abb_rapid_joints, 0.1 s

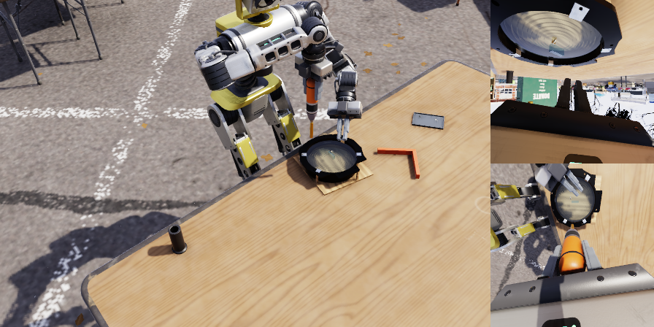R joints 114 29 -86 95 -67 103 -21, 410 -91 335, 0 0 -100, 100 1 0, 36. L joints 19 24 -34 121 -143 62 -15, 450 15 122, 54 -65 -53, 83 53 19, 9. Torso joints 368. Base. Camera 1278 -940 1188, -61 40 -68, 61 79 -8
T_ROB_R: MoveAbsJ [113.7,28.5,-85.9,95.1,-67.4,103.0,-20.7], vmax, fine, tool0;
T_ROB_R: g_MoveTo 36.2;
T_ROB_L: MoveAbsJ [19.0,24.3,-33.8,121.1,-142.7,61.8,-15.0], vmax, fine, tool0;
T_ROB_L: g_MoveTo 8.6;
Set_torso [367.7];
Set_base [0.0,0.0,0.0];

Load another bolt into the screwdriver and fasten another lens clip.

T_ROB_R: MoveAbsJ [114.7,33.7,-86.3,97.5,-66.7,104.0,-14.5], vmax, fine, tool0;
T_ROB_R: g_MoveTo 26.3;
T_ROB_L: MoveAbsJ [27.7,23.1,-36.7,117.8,-140.5,72.2,-15.2], vmax, fine, tool0;
T_ROB_L: g_MoveTo 9.3;
